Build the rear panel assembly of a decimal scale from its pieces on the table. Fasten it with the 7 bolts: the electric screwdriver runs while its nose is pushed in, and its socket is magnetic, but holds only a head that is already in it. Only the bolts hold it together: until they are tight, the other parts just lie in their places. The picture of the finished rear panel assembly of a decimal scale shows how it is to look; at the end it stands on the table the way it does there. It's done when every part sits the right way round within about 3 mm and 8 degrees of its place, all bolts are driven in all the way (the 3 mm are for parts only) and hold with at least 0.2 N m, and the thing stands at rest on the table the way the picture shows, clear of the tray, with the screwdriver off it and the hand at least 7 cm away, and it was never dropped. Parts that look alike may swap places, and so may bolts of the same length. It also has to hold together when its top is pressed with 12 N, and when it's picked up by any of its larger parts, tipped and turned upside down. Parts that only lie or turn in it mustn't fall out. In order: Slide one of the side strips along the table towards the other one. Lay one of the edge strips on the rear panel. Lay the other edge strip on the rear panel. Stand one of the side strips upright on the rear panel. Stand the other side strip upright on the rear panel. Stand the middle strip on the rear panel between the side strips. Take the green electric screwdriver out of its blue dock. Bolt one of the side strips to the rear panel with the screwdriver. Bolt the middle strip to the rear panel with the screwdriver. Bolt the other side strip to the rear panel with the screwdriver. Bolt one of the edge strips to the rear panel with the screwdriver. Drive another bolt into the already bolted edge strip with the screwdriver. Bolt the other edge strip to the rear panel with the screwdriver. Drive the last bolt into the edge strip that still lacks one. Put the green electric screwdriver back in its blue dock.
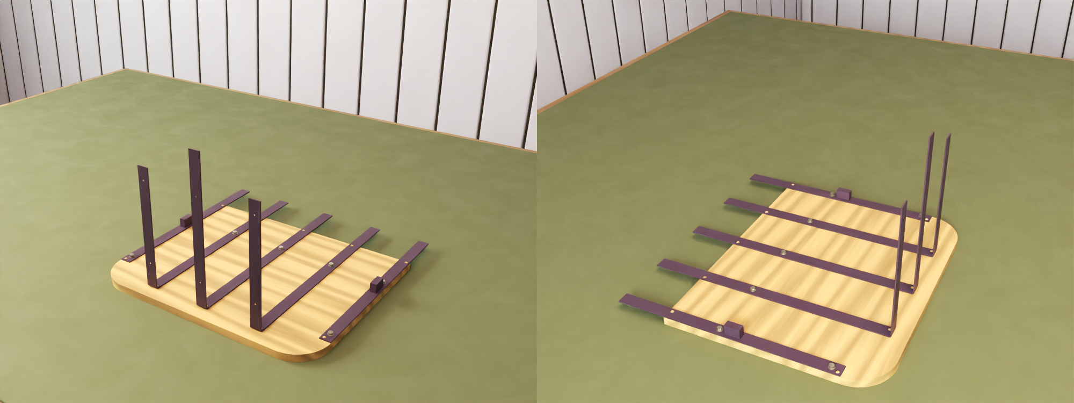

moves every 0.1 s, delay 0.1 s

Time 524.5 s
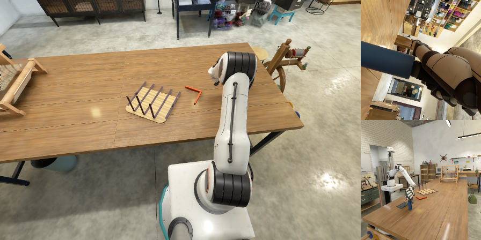C558 R623665438592530476529484594000t591636612i531574616m507567604r483567594l459564575e544578343

R498483498i500499497m500500497
R498474498
R500468499i500499497m500500497r499500498
R501465500
R500460499m500500496
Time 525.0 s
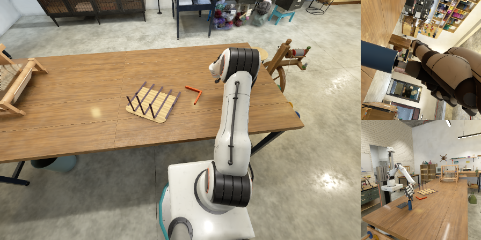C558 R623654438593529477528485595000t591636612i531573615m507567604r483567594l459564574e544571338

R499457498i500499497r500500498
R499463499
R500472500i500499496m500500496
R500470499499501500500r500500498
R500462496498502500500i500499496
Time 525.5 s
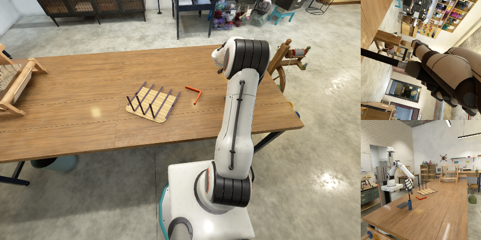C558 R623636438593530477528485595000t591636612i531572615m507566603r482566593l459564574e543562332

R499463487495503502500m500500496r500500498
R497471477491505503500i500499496r500500498
R494480469488507503500
R492487464485509503500i500499496m500500496r500500498
R493490461484510503500
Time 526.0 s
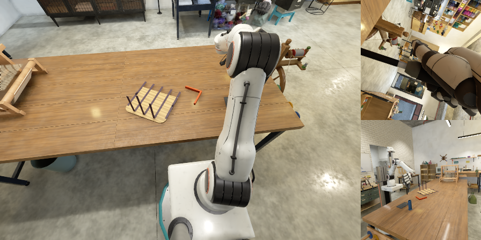C558 R621620427590527465536501593000t591636612i531571614m507565602r483565592l459564574e541554324

R494491461483510504500r500500498
R495493462484510504500i500499496r500500497
R496495461484510503500m500500496
R497496460483510503500
R498497459483511504500
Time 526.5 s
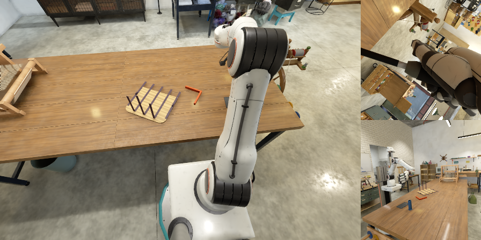C558 R618616405581517444549531581000t591636612i531569614m507563601r483564591l459564574e540550319

R498498459483511504500i500499496
R498497459483510503500m500500496
R499498458484510503500
R500499458484510503500r500501497
R499501457483511503500m500501496
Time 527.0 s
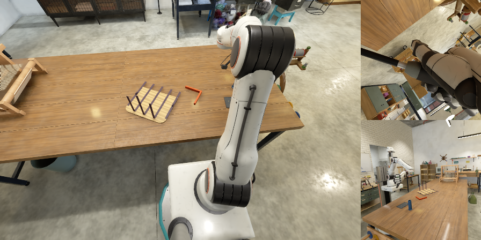C558 R616614382570502428559556558000t591636612i531568613m507563600r483564591l459564574e541549317

R498502456483511503500i500499496
R498503455484510503500r500501497
R499503452484510503500
R499503451483510503500
R499504449483510503500i500499496m500501496r500501497
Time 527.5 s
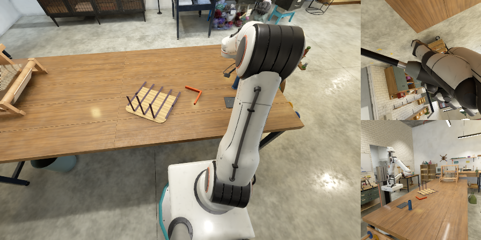C558 R615615358557482420562573528000t591636612i531568613m507562600r483563590l459564574e543547314

R499505448484510503500
R500505448484510502500
R499505447484510503500i500499496m500501496r499500498
R499506446484509503500
R499506446484509503500
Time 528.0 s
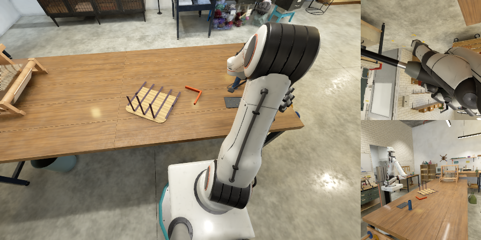C558 R613616330545459421559580493000t591636612i531567612m507562599r483563589l459564574e547545310

R498506446484509503500i501499495m500501496r500501497
R498506446485509503500
R498506445485509503500
R499506445485509503500m500501496
R499505443485509503500r500501498
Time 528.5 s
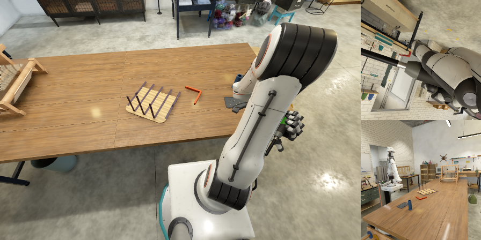C558 R612618301536439430551576460000t591636612i532566612m507561599r483562588l459564574e553546309

R499504445486508503500
R498504445487507503500m500501496
R497503455489506502500
R498502469493504502500
R499501483497502502500
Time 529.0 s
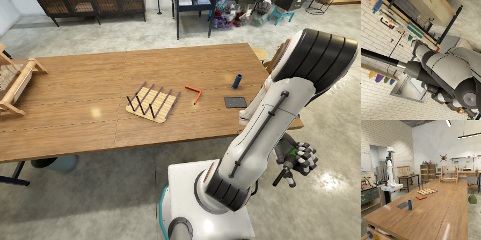C558 R610619275530424443542565436000t591636612i532566612m507561598r483562588l459564574e563549309

R499500494m500501496
R499499499
hold
hold
hold
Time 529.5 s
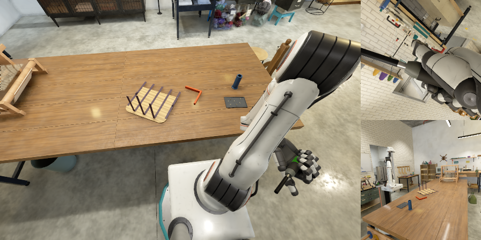C558 R610620273531424443540564435000t591636612i532566612m507561598r483562588l459564574e564549308

hold
hold
hold
hold
hold
hold
hold
hold
hold
hold
hold
hold
hold
hold
hold
hold
hold
hold
hold
hold
hold
hold
hold
hold
hold
hold
hold
hold
hold
hold
hold
hold
hold
hold
hold
hold
hold
hold
hold
hold
hold
hold
Ri500500496
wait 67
R500499506502500499500
R500499515505499497500
R500499529509498495500
R501498542512497492500
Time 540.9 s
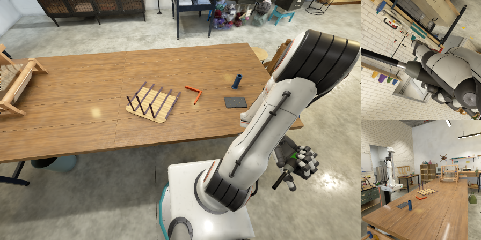C558 R610620279528427438544567441000t591636612i531566612m507561598r483562588l459564574e561548309

R500498547514496491500
R499498548515496490500
R498498547515496490500
R498499544514496490500
R498499542514496490500
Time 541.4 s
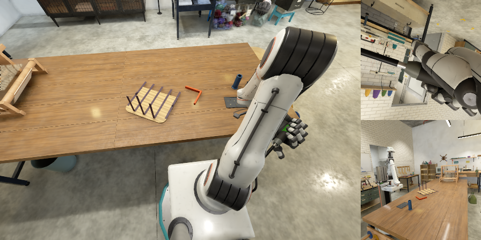C558 R610621304521442422561571464000t591636612i531566612m507561598r483562588l459564574e555549313

R498500543515496490500
R497500542515496490500
R496501541514496490500
R495501538514496490500
R493502537515496490500
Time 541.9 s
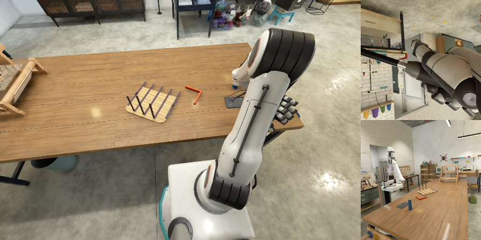C558 R608623327518461410576564487000t591636612i531566612m507561598r483562588l459564574e551552319

R493503535515496490500
R493505534515496490500
R493506534515495490500
R493507533515495490500
R493509532516496490500
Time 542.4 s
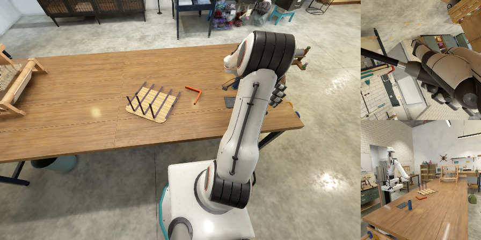C558 R604627346520483403587549509000t592636612i531566612m507561598r483562588l459564574e547556324

R492510533516496490500
R492512533516496490500
R492513532516496490500
R492515530516496490500
R492516529516495490500
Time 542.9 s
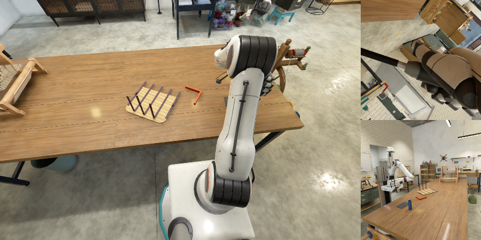C558 R600636364526507404593526526000t592636612i531566612m507561598r483562588l459564574e543561331

R493517528516495490500
R494519529516496490500
R495520529516496490500
R494522528516495490500
R494524527516495490500
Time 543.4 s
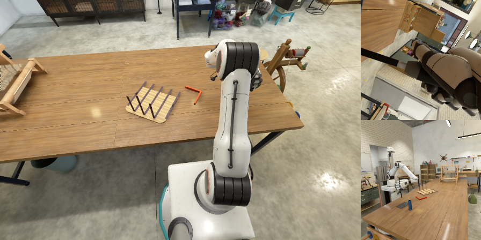C558 R597648381537527411593498537000t592636612i531566612m507561598r483562588l459564574e538569338

R496524525515496491500
R497525522513497493500
R498524516509497495500
R498520508505498498500
R499515503
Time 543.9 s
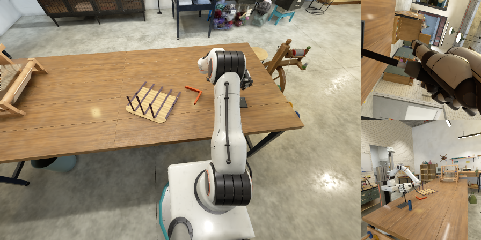C558 R596661391545537419589480540000t592636612i531566612m507561598r483562588l459564574e536579344

R501508500
hold
R500499499
hold
hold
R500499499501500500500
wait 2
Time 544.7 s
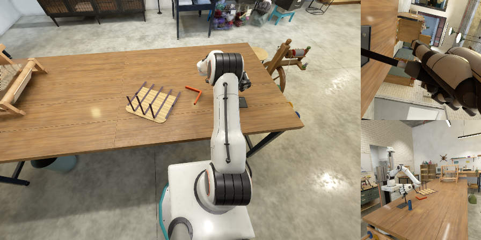C558 R596664391545538419589480540000t592636612i531566612m507561598r483562588l459564574e536580344

R500498500501500500500
hold
hold
hold
R500499499
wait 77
R500499499
R501501499
R502503499
R502504500
R500503500
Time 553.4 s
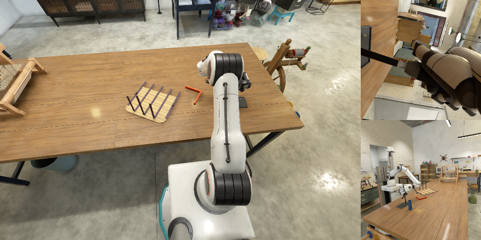C558 R597665391545538419589480540000t592636612i531566612m507561598r483562588l459564574e536581345

R500502500
R501501500501499500500
R504501500501497500500
R507501501501494500500
R509501504500492500500
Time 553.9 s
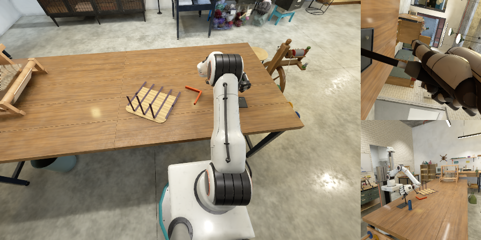C558 R598666392548539421588479543000t592636612i531566611m507561598r483562588l459564574e536580344

R509500506500492500500
R507500506500495500500
R504500505
R501500504499499499500
R500499503
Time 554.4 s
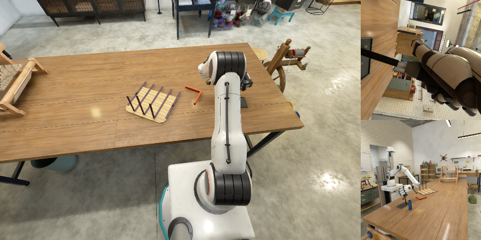C558 R602667396554539426584480551000t592636612i531565612m507561598r483562588l459564574e537579344

R500496501
R500495498501500500500m500501496
R500498492506500500500
R501503485511500500500
R501509480516500500500
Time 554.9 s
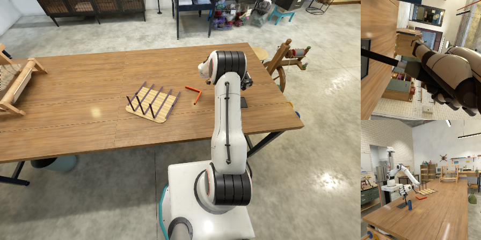C558 R602666394555542428583477551000t592636612i531565612m507561598r483562588l459564574e536575341

R500513478519500500500
R500515478519500500500
R501517478520500501500
R501518479520500501500
R500520480520500501500
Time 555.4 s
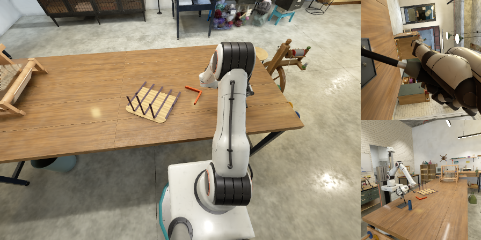C558 R602676384556563447583461541000t592636612i531565612m507560598r483562588l459564574e537565334

R500521483520500501500
R500523485520500500500
R501524487520500500500
R501525488519500501500
R500524490519500501500
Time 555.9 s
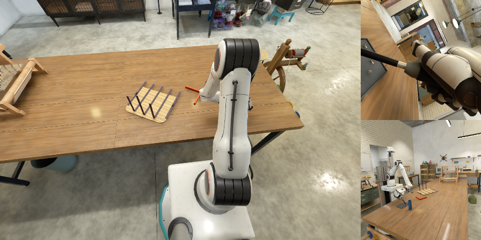C558 R603690378557578474582449525000t592636612i531565612m507560598r483562588l459564574e537564334

R499523492519500500500
R499519495517500500500
R500514497512500501500
R500507498506500501500
hold
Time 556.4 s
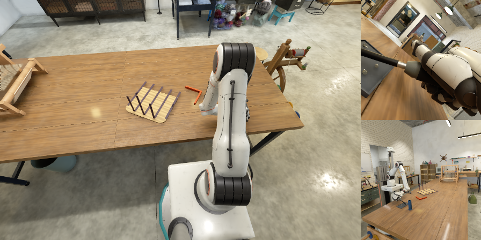C558 R602701376557582496582444510000t592636612i531565612m507560598r483562588l459564574e537569338

hold
hold
hold
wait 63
R501500501
R501501503
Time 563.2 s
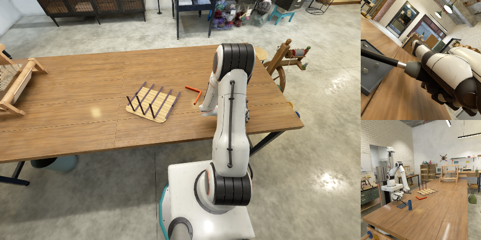C558 R603702376557582497582444510000t592636612i531565612m507560598r483562588l459564574e537569338

R501501503
R500500502
R499499502i500500496
R498499502500500500500
R499499502
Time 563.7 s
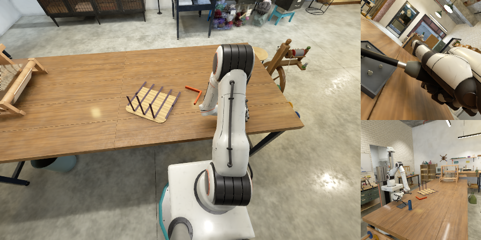C558 R602702378557582497582444509000t592636612i531565611m507560597r483562588l459564574e537570338

R500499501r500501498
R501499501
hold
R500499500i500500496
R500498498
R500497496
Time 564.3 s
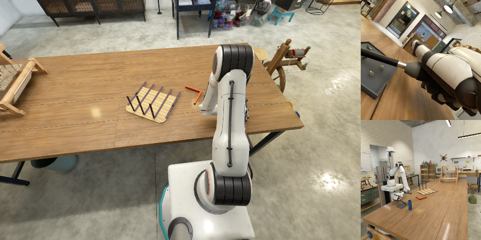C558 R602702378557582498582444509000t592636612i531565611m507560597r483562588l459564574e537570339

R500496494
R500496494
R500497495r500501498
R500498496
hold
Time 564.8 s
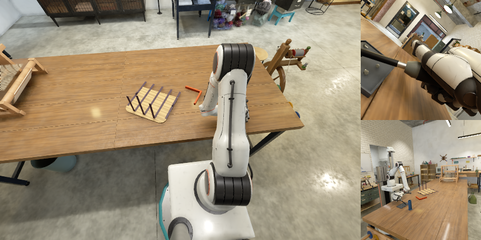C558 R602701376557582497582444510000t592636612i531565611m507560597r483562587l459564574e537569338

hold
hold
hold
hold
hold
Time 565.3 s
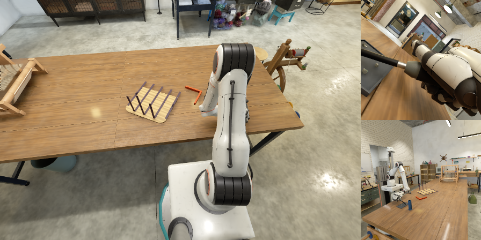C558 R602701376557582497582444509000t592636612i531565611m507560597r483562587l459564574e537569338

hold
hold
hold
hold
hold
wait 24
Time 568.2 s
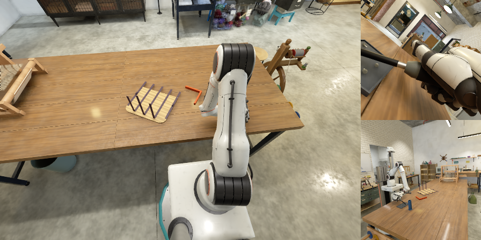C558 R602701376557582497582444509000t592636612i531565611m507560597r483562587l459564574e537569338

hold
hold
hold
hold
hold
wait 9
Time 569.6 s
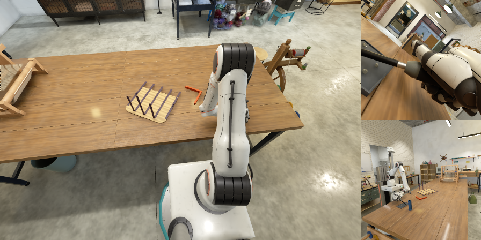C558 R602701376557582497582444509000t592636612i531565611m507560597r483562587l459564574e537569338

hold
hold
hold
hold
hold
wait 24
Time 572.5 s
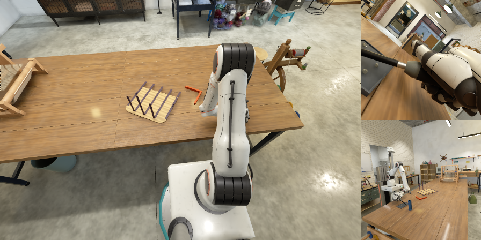C558 R602701376557582497582444509000t592636612i531565611m507560597r483562587l459564574e537569338

hold
hold
hold
hold
hold
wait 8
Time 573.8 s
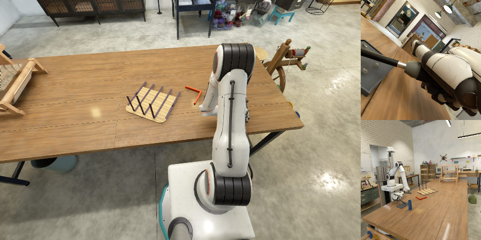C558 R602701376557582497582444509000t592636612i531565611m507560597r483562587l459564574e537569338

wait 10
R500495499
R500489498
R495485497500502501500
R486484497500505503500
R474486496500509506500
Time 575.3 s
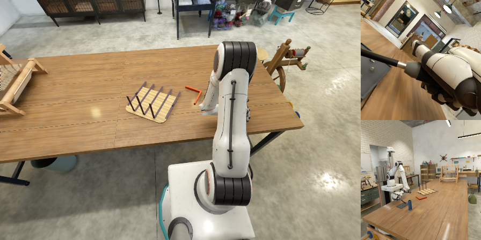C558 R601697375556583495583444508000t592636612i531565611m507560597r483562587l459564574e536564334

R463490496500512509500
R456494498499515511500
R454496500499516512500
R454496502499516512500
R455495503499515512500
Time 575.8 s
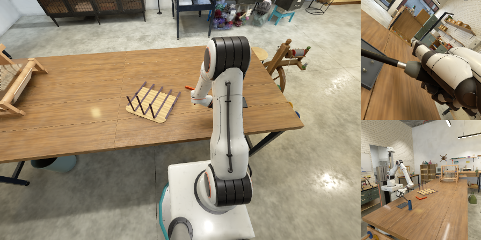C558 R579694374540590484590458486000t592636612i531565611m507560597r483562587l459564574e527561331

R454495504499516513500m500501496
R454495503499516513500
R454494504499516513500
R455493505499516513500i500500496
R457492507499515513500r500501498
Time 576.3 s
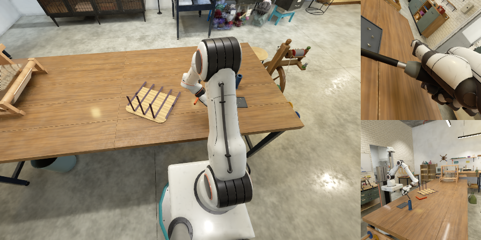C558 R553692376515595474588475460000t592636612i531565611m507560597r483562587l459564574e523562331

R456491509499516513500
R457489510499516513500
R460489512500516512500i501500495
R461488513500516512500
R462487513500516513500
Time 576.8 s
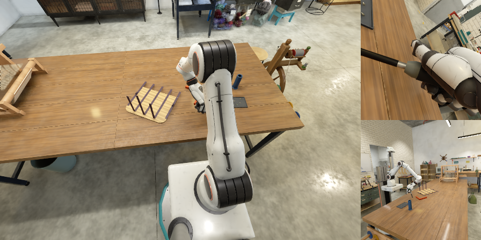C558 R529687381488596473576491436000t592636612i531564611m507560597r483562587l459564574e522566334

R462485513500516513500r500500498
R464485512500516512500
R466486513500515512500
R467488514500515512500
R469489515500516512500
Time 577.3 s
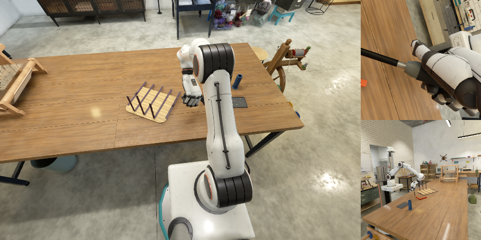C558 R507680389462590479556505417000t592636612i531564610m507560596r483561586l459564574e523570337

R470488515500517512500
R472486515500516512500
R473487516500516512500
R476487516500516512500
R477485516500517512500
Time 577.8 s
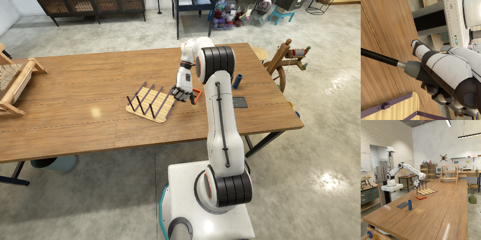C558 R490674398440580493527512404000t592636612i531564610m507560596r483561586l459564574e526573340

R479484515500516511500
R481485514500516511500
R482485516500516512500
R484486515500516511500
R484486515500516511500
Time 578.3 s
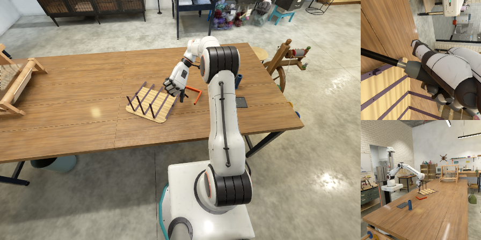C558 R478666408426566512496512401000t592636612i531564610m507560596r483561586l459564574e530572339

R484486515500517511500m500501496
R487488515500516511500
R488489514500516511500
R489489513500516511500
R489488511500517511500r500501498
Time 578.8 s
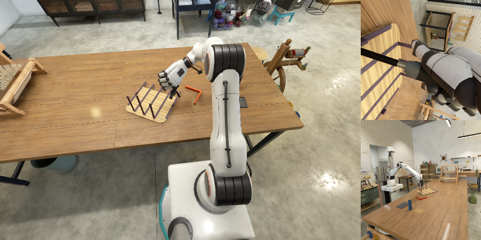C558 R469659418421551534465507407000t592636612i531564610m507559596r483561586l459564574e532569337

R491489510500517511500
R492490509500516510500
R493491509499516510500
R494492508499516511500
R495494506500516510500
